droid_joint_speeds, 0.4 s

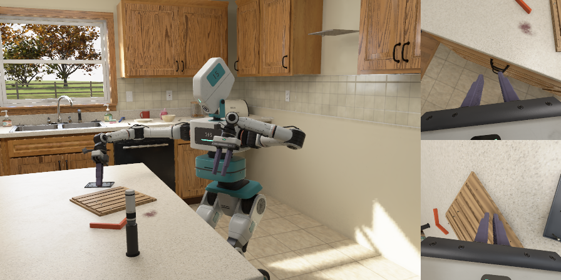R joints 87 63 -87 73 -71 64 62, 607 -376 55, 39 39 -84, -72 -44 -54, 11. L joints 107 69 -79 131 -90 94 62, 419 268 171, 42 0 -91, 0 -100 0, 40. Torso joints 211. Base. Camera 1758 1255 594, -78 -60 -16, -61 79 -1

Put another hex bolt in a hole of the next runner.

[0.20, 0.18, -0.16, 0.06, -0.30, 0.46, 1.49, 0.91, -0.03, 0.02, -0.02, 0.02, -0.04, -0.03, 0.01, 0.69, 0.016, 0.000, 0.000, 0.000]
